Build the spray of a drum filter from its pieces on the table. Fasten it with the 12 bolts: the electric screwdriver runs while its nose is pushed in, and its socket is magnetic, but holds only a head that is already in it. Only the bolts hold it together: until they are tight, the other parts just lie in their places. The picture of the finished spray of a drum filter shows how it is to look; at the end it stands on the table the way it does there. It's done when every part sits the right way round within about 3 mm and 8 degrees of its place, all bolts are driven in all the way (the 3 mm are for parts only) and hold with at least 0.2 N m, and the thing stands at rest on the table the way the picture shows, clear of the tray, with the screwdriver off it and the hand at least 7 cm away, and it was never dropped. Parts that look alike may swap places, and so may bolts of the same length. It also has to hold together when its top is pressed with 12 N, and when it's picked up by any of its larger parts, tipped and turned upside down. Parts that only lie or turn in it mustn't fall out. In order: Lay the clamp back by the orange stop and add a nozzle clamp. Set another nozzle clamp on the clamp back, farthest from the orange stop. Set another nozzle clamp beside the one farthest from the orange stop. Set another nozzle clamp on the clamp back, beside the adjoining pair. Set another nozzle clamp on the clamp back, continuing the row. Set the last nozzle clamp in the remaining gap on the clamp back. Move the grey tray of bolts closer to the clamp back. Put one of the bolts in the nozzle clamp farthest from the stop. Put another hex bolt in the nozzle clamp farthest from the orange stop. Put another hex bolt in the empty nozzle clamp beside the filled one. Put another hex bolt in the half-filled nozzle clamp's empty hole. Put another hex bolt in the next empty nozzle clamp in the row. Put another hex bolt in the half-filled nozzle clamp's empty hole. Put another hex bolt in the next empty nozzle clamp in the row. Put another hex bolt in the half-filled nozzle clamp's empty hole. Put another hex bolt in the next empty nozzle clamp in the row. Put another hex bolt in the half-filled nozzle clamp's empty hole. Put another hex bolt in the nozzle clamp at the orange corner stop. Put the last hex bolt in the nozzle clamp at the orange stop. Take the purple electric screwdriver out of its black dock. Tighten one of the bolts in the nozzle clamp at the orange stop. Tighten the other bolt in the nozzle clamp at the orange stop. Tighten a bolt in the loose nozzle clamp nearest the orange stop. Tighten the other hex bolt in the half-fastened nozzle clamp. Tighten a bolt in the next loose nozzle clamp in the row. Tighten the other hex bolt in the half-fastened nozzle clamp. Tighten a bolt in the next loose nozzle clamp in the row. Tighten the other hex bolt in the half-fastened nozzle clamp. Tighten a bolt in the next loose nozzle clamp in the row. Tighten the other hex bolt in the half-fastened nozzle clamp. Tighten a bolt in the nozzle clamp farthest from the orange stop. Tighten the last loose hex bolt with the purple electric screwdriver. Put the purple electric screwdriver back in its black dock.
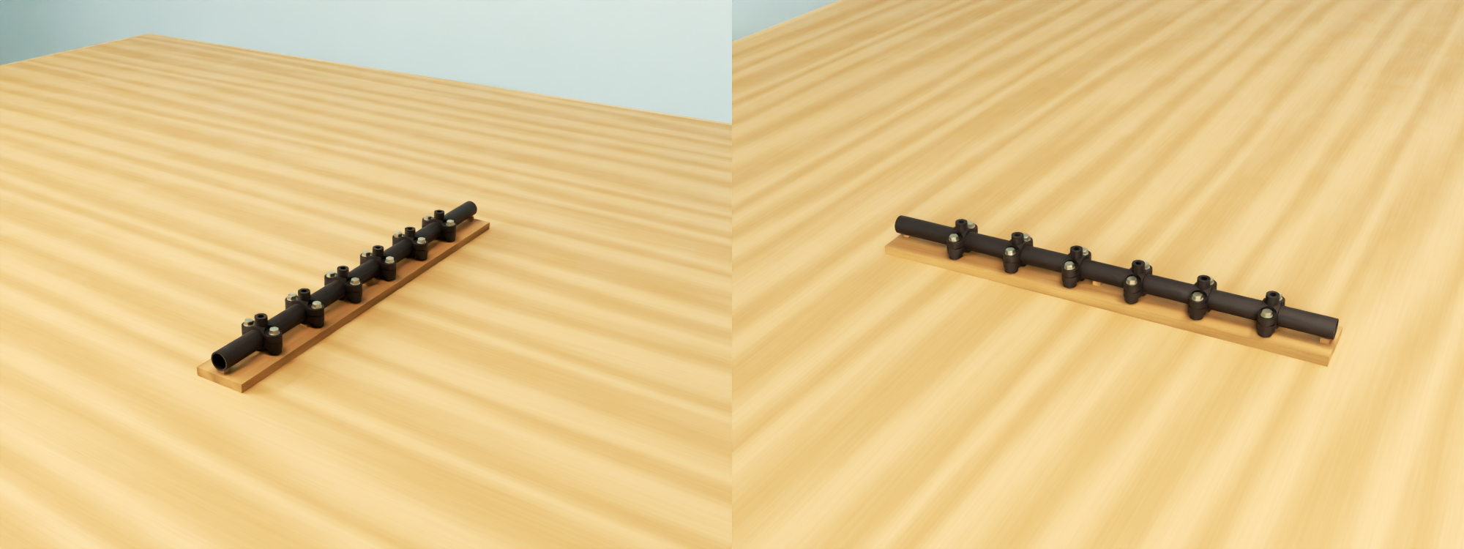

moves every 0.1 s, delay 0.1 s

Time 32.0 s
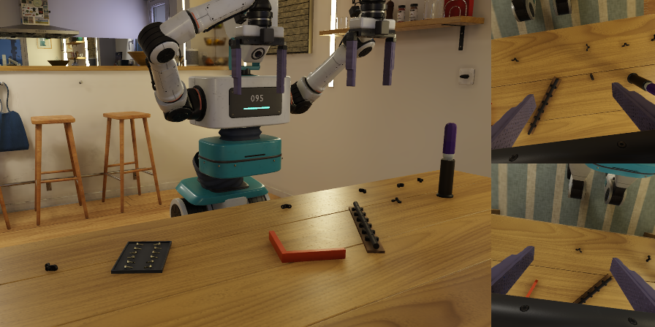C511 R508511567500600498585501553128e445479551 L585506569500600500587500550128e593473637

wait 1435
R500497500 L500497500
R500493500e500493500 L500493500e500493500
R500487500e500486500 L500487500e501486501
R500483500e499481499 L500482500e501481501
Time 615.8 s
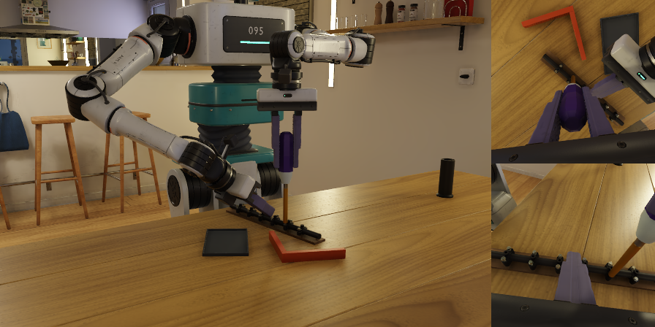C511 R515581522560561552566499425000e411510511 L524549507500600500400500500031e574482561

hold
L500505500
hold
hold
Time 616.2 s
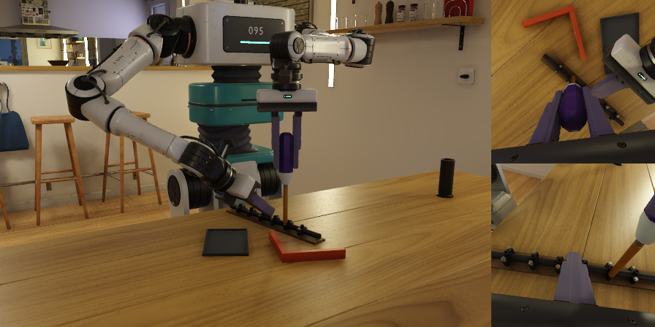C511 R515581522560561552566499425000e411510511 L524550507500600500400500500031e574483561

hold
hold
L500505500
hold
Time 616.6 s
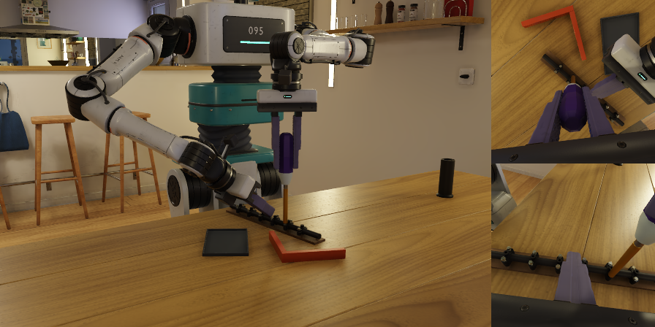C511 R515581522560561552566499425000e411510511 L524550507500600500400500500031e574483561

hold
hold
L501505500
hold
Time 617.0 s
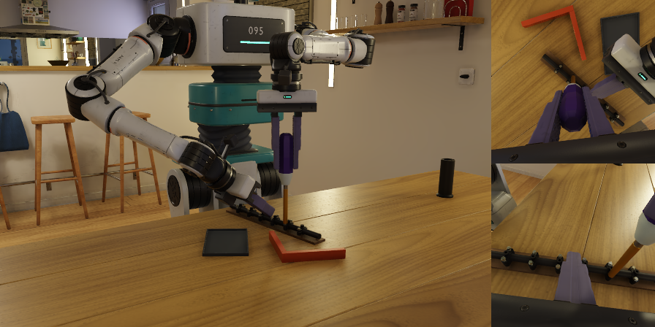C511 R515581522560561552566499425000e411510511 L524550507500600500400500500031e574483561

hold
hold
L500505499
hold
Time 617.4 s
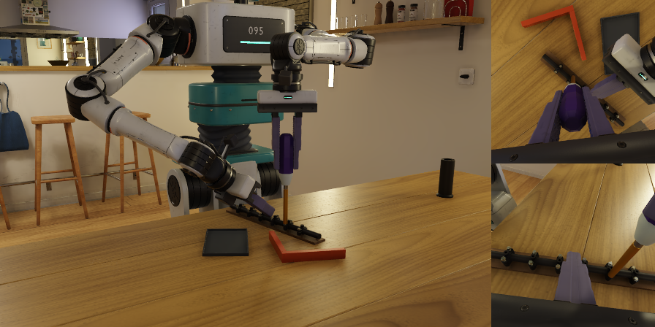C511 R515581522560561552566499425000e411510511 L524550507500600500400500500031e574483561

hold
hold
hold
hold
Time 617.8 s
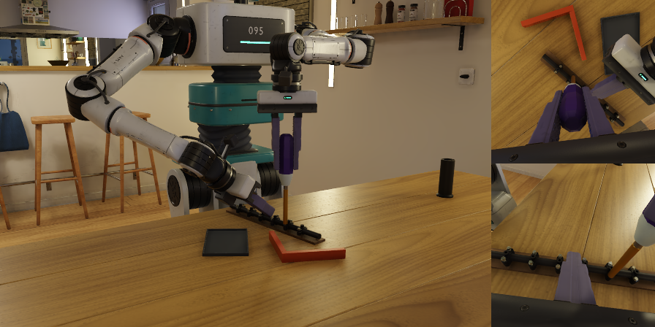C511 R515581522560561552566499425000e411510511 L524550507500600500400500500031e573483561

hold
L500505500
hold
hold
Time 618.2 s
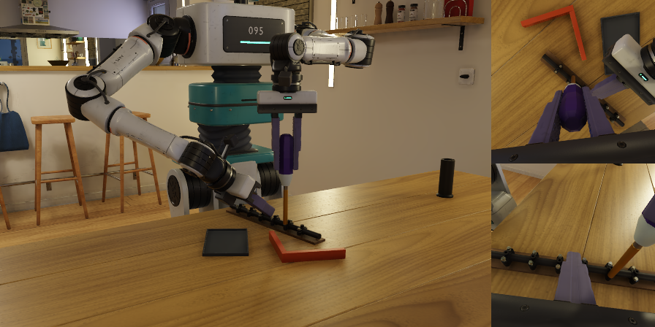C511 R515581522560561552566499425000e411510511 L524550507500600500400500500031e573483561

hold
hold
hold
hold
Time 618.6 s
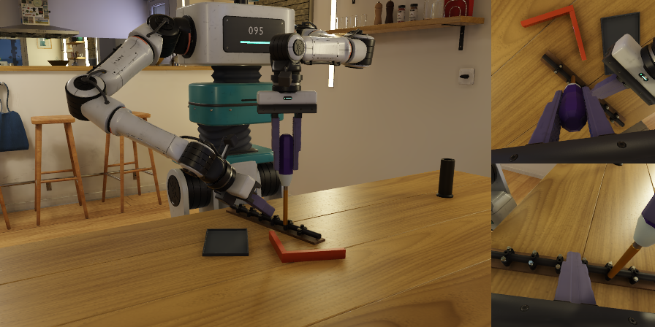C511 R515581522560561552566499425000e411510511 L524550507500600500400500500031e573483561

hold
hold
L500505500
hold
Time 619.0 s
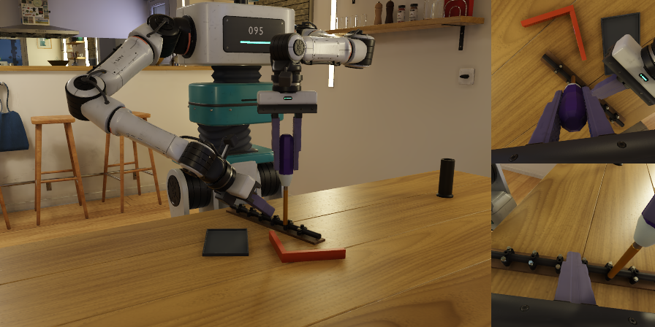C511 R515581522560561552566499425000e411510511 L524551507500600500400500500031e573483561

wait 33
L500504500
L500500500
L500495500
L502491503
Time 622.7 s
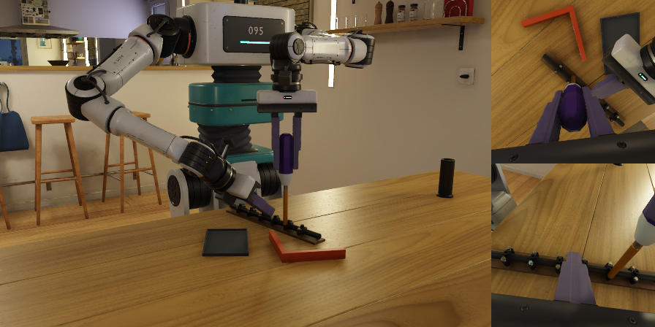C511 R515581522560561552566499425000e411510511 L524550507500600500400500500031e574483561

L504486506
L505490508
L504499507
L503503504
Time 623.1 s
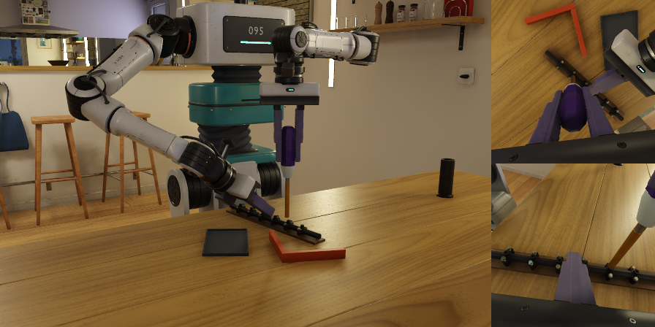C511 R515581522560561552566499425000e411510511 L525547510500600500400500500031e578481562

hold
hold
hold
hold
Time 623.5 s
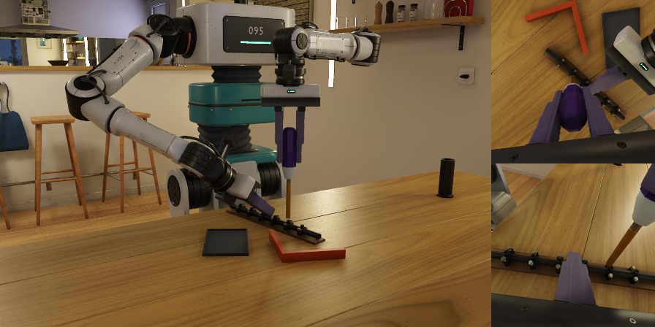C511 R515581522560561552566499425000e411510511 L526547510500600500400500500031e578482562

hold
hold
hold
hold
hold
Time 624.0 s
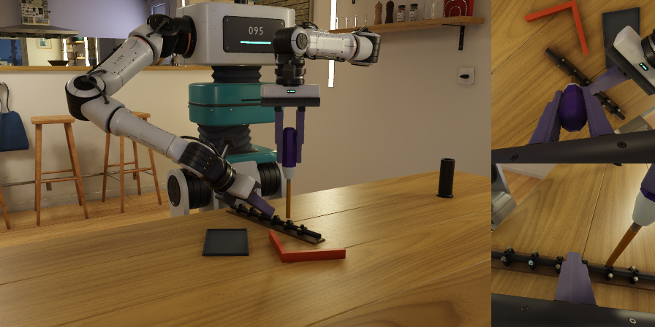C511 R515581522560561552566499425000e411510511 L526547510500600500400500500031e578482562

hold
hold
hold
hold
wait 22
